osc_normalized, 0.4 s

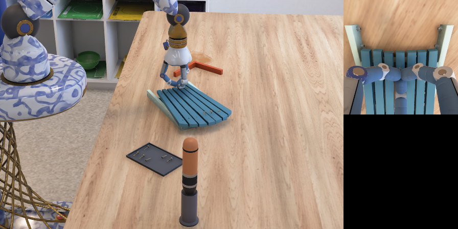R 513 179 51, 0 0 -100, 100 0 0, 0, tips 0 -8 132, 7 4 133, -6 4 133. Base. Camera 632 -1567 903, -7 87 -48, 100 8 0

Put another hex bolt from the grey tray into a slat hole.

[0.001, 0.000, -0.030, 0.000, 0.000, 0.000, 1.00, 0.000, 0.000, 0.000, 0.000, 0.000, 0.000, 0.000, 0.000, 0.000, 0.000, 0.000, 0.000]
